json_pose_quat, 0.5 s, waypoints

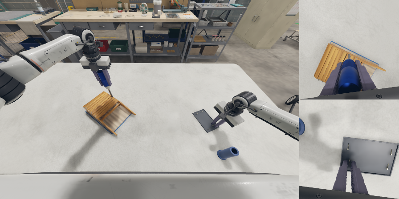R 409 -412 16, 2 -5 -100, 93 36 0, 11. L 594 266 191, 0 0 -100, -1 -100 0, 37. Base. Head 0 52. Camera 144 0 609, 62 0 -79, 0 -100 0
{"right": {"position": [0.409, -0.412, 0.016], "rotation": [0.022, 0.568, 0.823, -0.013], "gripper": 0.011}, "left": {"position": [0.594, 0.266, 0.191], "rotation": [0.000, -1.000, 0.004, -0.002], "gripper": 0.037}, "base": [0.000, 0.000, 0.000], "head": [0.002, 0.907]}

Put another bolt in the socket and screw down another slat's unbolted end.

{"right": {"position": [0.409, -0.412, 0.014], "rotation": [0.021, 0.569, 0.822, -0.014], "gripper": 0.000}, "left": {"position": [0.593, 0.266, 0.186], "rotation": [0.000, -1.000, 0.003, -0.004], "gripper": 0.000}, "head": [0.003, 0.909]}
